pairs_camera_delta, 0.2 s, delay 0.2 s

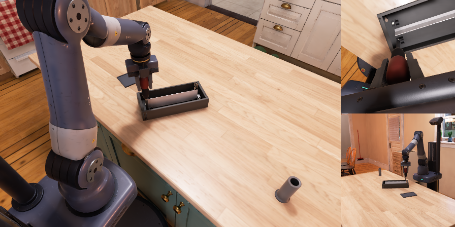R -101 -106 886, 1 68 73, 96 -21 18, 34. Base. Camera 748, 0 -68 -74

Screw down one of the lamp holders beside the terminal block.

position x=+15 y=-43 z=-31 rotation rx=+0.0 ry=+0.0 rz=+0.2 grip=-34 | base forward=+0 left=+0 turn_left=+0.0
